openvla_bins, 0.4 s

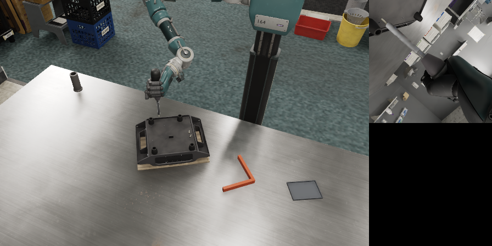R -167 -121 1186, -97 23 -6, 23 84 -50, 0, tips 37 65 102, 19 34 73, 5 33 73, -9 28 70, -21 27 69. Base. Camera 1010, 1 -70 -71

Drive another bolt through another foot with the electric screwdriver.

105 136 129 128 130 127 0 128 128 128 128 128 128 128 128 128 128 128 128 128 128 128 128 128 128
